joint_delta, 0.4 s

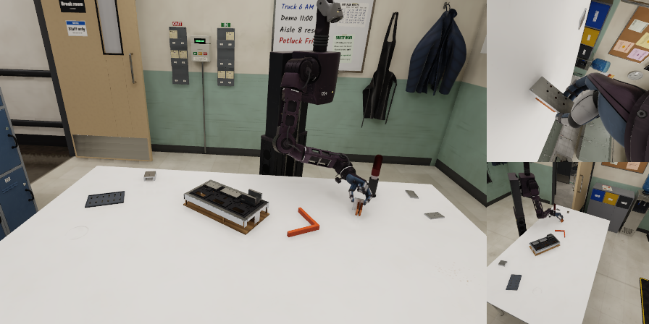R joints 5 24 -54 94 -52 -69 24, 435 -161 61, 43 -77 -48, 88 48 1, 31, tips 13 18 104, 20 62 105, 5 62 105, -8 35 48, -18 34 43. Torso joints 776. Base. Camera 886 -1187 671, -68 61 -41, 66 75 2

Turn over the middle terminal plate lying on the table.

R499528526545584524487485t502520495i499490498m500492497r499501499l500500500 B500500500
